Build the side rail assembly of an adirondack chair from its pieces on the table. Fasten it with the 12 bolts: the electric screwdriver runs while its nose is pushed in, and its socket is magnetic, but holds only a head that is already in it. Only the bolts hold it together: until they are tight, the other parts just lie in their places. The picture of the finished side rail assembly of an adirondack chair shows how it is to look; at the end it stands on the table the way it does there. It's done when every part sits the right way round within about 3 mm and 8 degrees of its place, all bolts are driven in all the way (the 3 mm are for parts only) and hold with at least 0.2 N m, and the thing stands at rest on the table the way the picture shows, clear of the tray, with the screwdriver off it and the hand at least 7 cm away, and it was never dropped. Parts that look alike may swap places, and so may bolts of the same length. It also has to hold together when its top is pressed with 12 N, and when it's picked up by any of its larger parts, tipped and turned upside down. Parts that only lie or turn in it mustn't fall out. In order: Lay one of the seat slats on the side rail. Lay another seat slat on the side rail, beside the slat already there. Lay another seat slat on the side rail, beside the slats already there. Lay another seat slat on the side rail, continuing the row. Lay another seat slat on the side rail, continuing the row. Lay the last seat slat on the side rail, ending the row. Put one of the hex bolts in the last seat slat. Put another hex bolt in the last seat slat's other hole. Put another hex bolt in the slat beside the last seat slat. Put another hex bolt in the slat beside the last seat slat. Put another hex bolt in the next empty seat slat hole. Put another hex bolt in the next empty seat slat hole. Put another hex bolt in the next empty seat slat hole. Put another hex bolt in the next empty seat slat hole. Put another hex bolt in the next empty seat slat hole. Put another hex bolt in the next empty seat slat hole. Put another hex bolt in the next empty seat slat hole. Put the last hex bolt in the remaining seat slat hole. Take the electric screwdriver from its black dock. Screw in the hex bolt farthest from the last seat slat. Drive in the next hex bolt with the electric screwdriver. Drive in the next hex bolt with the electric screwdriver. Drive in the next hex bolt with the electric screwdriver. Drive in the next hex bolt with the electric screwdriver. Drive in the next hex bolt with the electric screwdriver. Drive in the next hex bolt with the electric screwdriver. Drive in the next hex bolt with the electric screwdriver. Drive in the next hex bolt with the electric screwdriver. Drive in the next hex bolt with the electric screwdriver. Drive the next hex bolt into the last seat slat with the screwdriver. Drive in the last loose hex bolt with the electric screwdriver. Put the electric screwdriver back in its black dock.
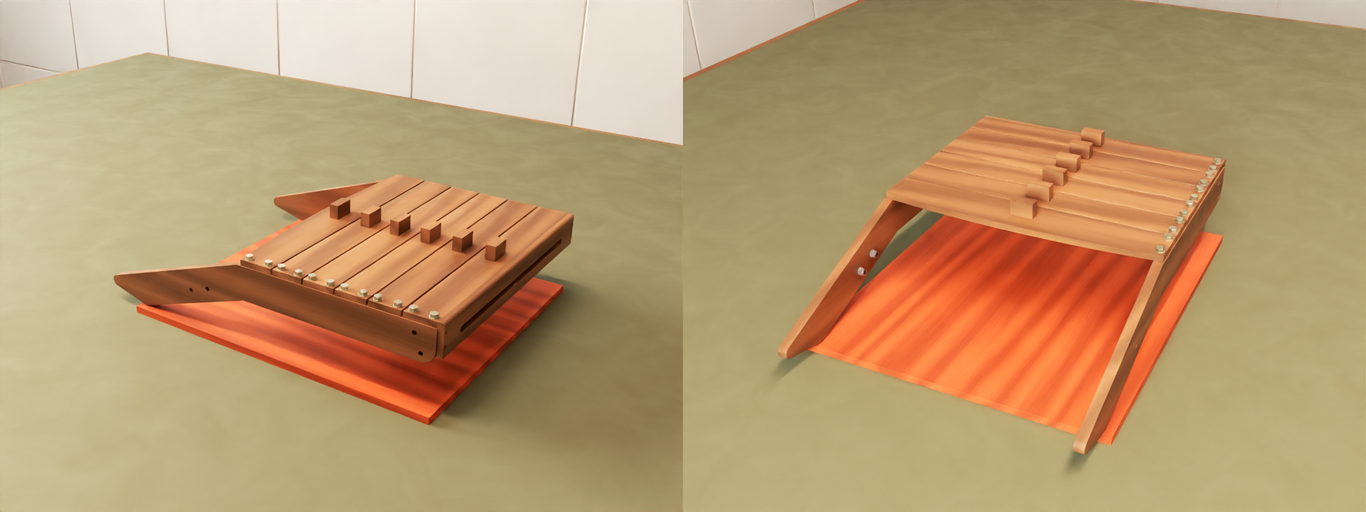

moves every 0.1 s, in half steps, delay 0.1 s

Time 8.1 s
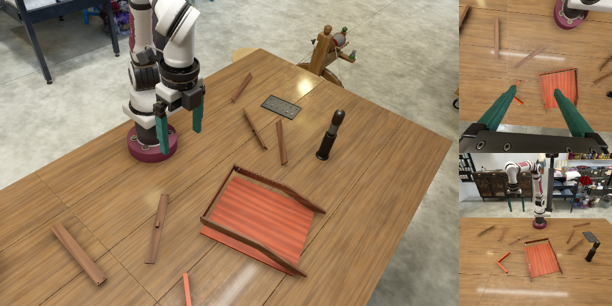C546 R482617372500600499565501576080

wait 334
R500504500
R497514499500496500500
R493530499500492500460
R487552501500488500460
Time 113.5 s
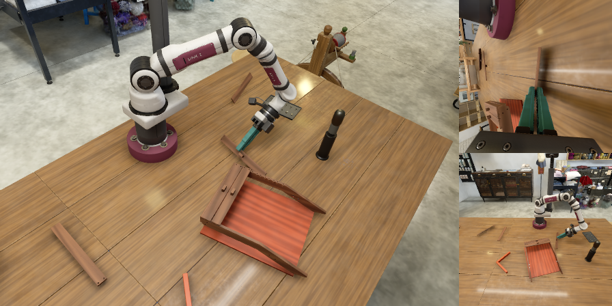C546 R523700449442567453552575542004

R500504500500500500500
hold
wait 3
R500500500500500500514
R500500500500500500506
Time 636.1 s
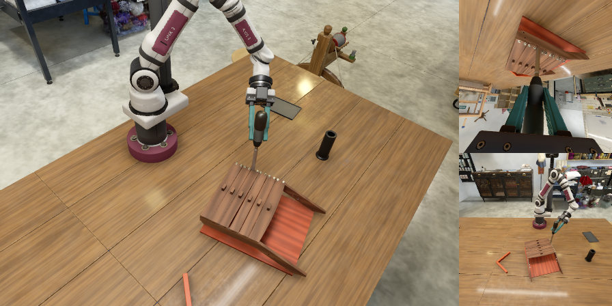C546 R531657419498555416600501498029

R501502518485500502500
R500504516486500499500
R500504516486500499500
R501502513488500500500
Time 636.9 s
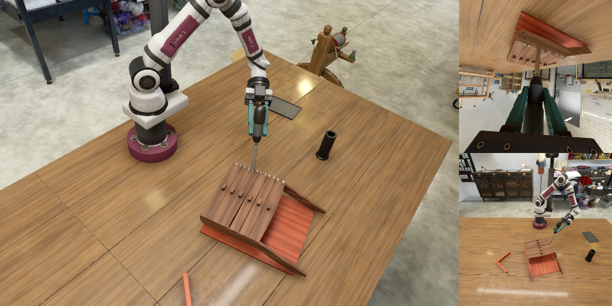C546 R531658425498536407600501498029

R500482491504502500500
R502482483513500499500
R506484474522500499500
R511484462534500499500
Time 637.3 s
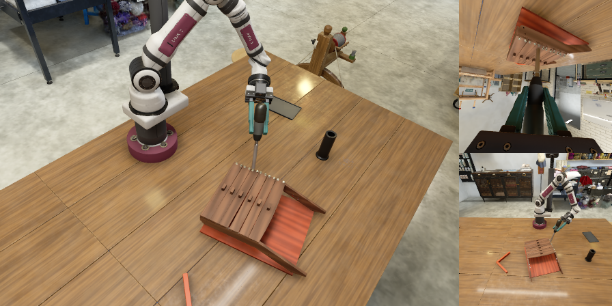C546 R531655423498540408600501498029

R515482453544500500500
R512484456541500500500
R508486466530500497500
R507492480517498497500
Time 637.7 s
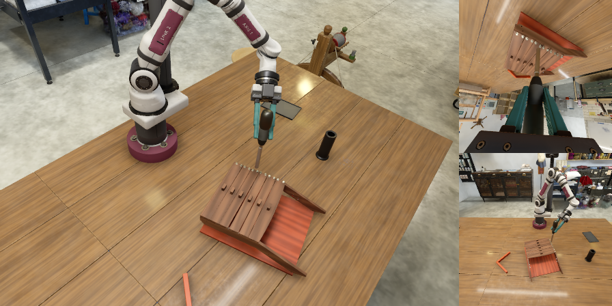C546 R533651414497565424600502498029

hold
R500498500
hold
hold
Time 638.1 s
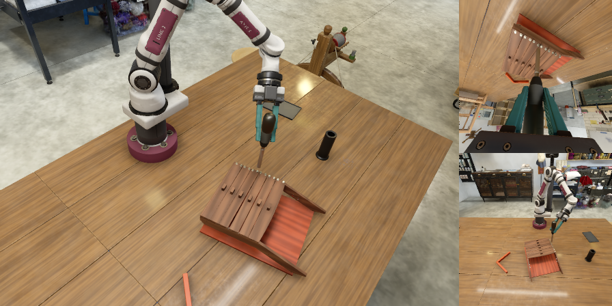C546 R534650411498570429600501499029

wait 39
R500500500
R500502500
R499504498
R499508498
R500510500
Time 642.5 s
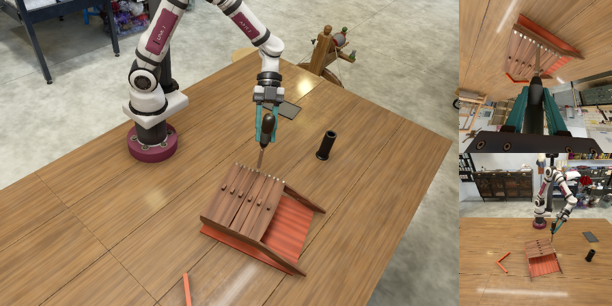C546 R534651411498570429600501498029

R500510500
R500508500
R500508500
R500506500
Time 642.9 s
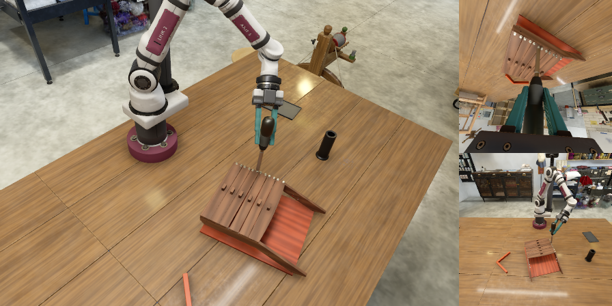C546 R534653411498570429600501499029

R500504500
R501504502
hold
R503504501
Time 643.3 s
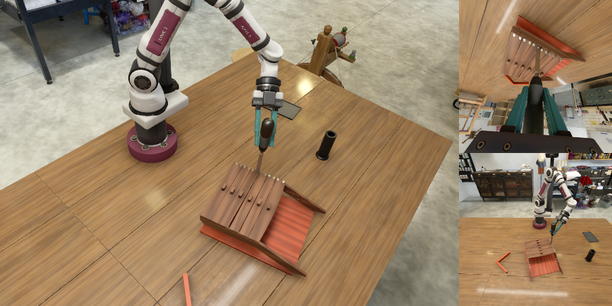C546 R534655411498570429600501498029

hold
R500506500
hold
R500506500
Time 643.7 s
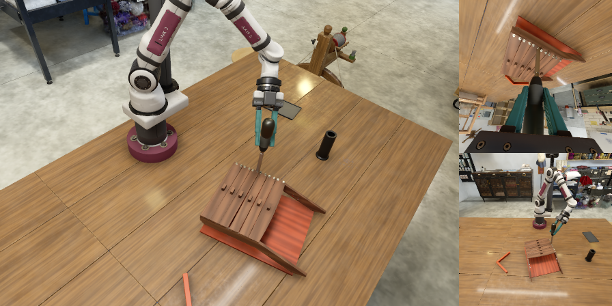C546 R534655411498570429600501499029

R500506500
R499506498
hold
hold
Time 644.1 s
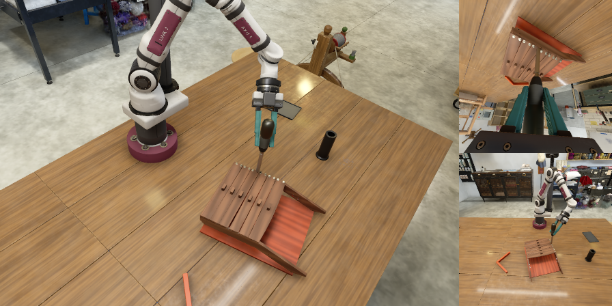C546 R534656411498570429600501499029

R500504500
R500506500
hold
hold
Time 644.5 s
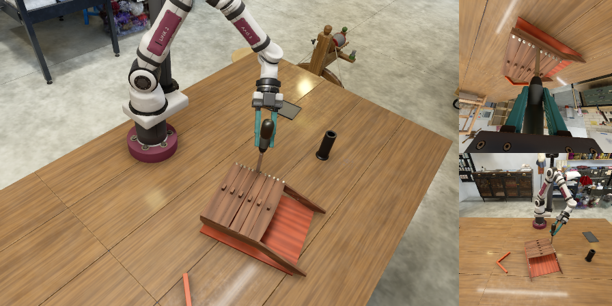C546 R534656411498570429600501498029

R499506498
hold
hold
hold
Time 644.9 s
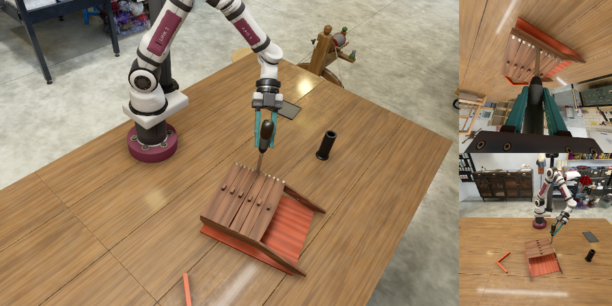C546 R534656411498570429600501499029

R499506498
hold
hold
hold
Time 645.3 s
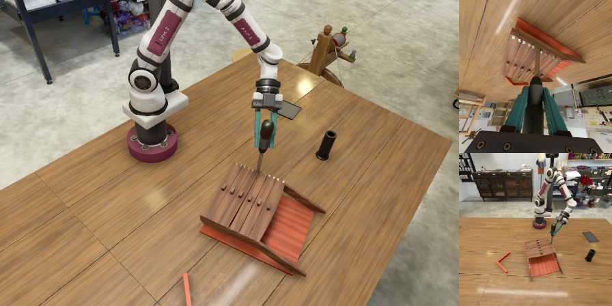C546 R534656411498570429600501499029

R499506498
hold
hold
hold
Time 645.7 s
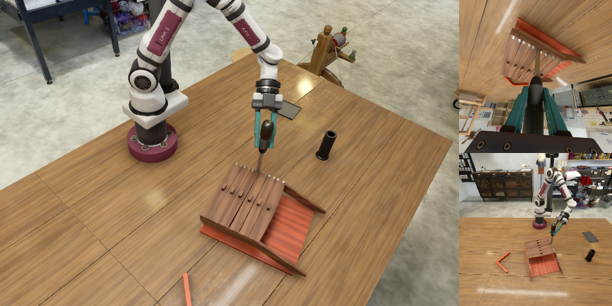C546 R534657411498570429600501499029

hold
R500506500
hold
hold
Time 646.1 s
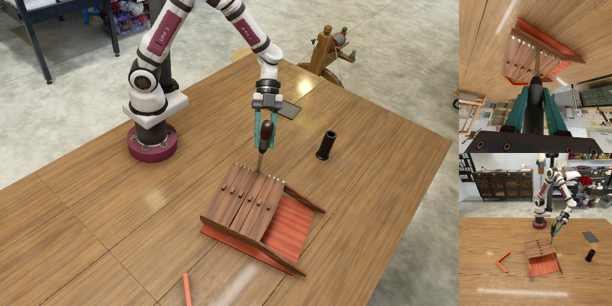C546 R534657411498570429600501499029

hold
R499506498
hold
hold
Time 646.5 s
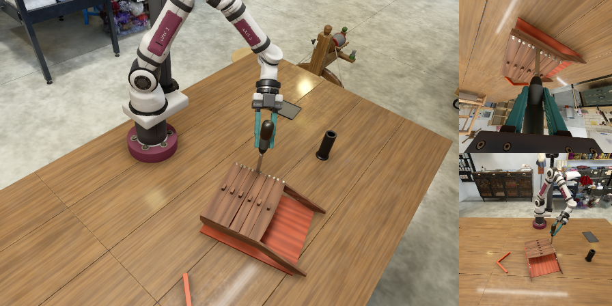C546 R534657411498570429600501499029

hold
hold
R499506498
hold
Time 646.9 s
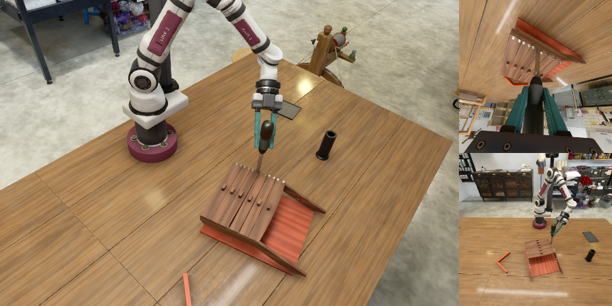C546 R534657411498570429600501499029

hold
hold
R499506498
R499506498
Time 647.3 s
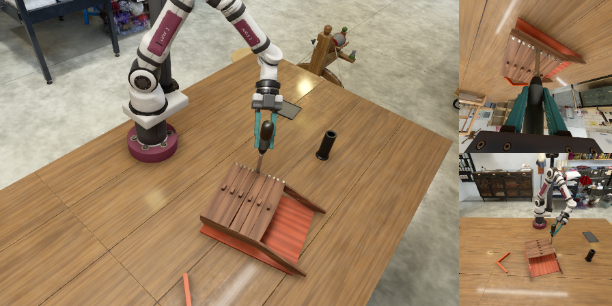C546 R534657411499570429600501499029

hold
hold
R499506498
hold
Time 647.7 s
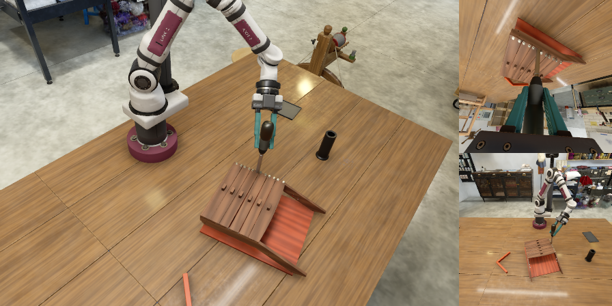C546 R534657411498570429600501499029

hold
hold
hold
hold
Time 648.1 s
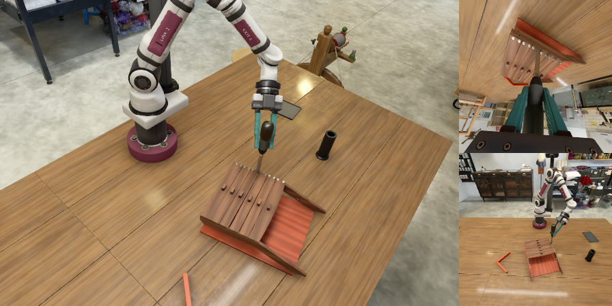C546 R534657411498570429600501499029

hold
hold
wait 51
R501500502
R500498504497502499500
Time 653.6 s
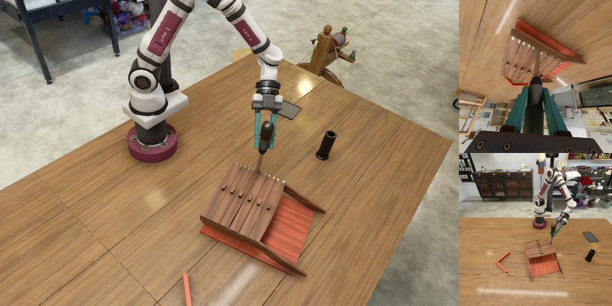C546 R534657411498570429600501499029

R500498509495500498500
R501498511493500499500
R501500513489500501500
R500500516488500500500
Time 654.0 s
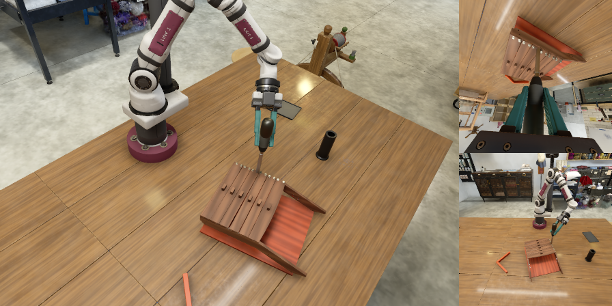C546 R534656413498566425600501498029

R499502519486500499500
R500502521484500500500
R502502520484500500500
R501502518487500501500
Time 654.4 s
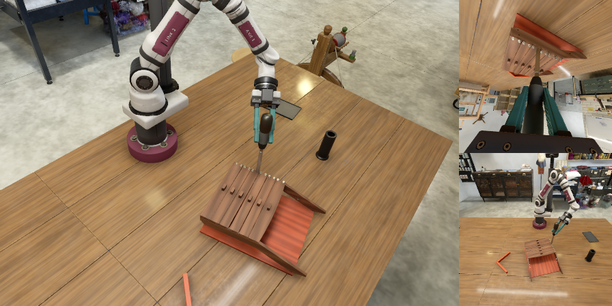C546 R534656417498556417600501498029

R501504518486500499500
R501504518484500500500
R502504515487500501500
R501504513487500501500
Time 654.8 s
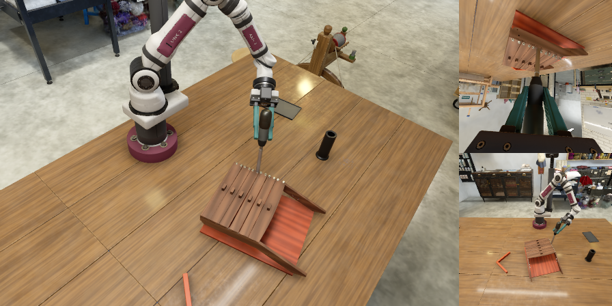C546 R534657421498544410600501498029

R500504512488498500500
R500502509490500499500
R501498506493500499500
R501492502496500500500
